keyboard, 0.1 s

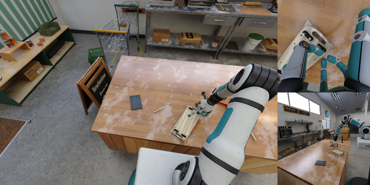R 490 851 480, -7 100 6, 65 10 -76, 18, tips 0 -17 133, 112 -36 130, 10 14 132, -10 14 133, -112 -37 129. Base. Camera 900, 0 78 62, 100 0 0

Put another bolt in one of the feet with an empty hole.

> d2 r2 s3 q10 l1 x1
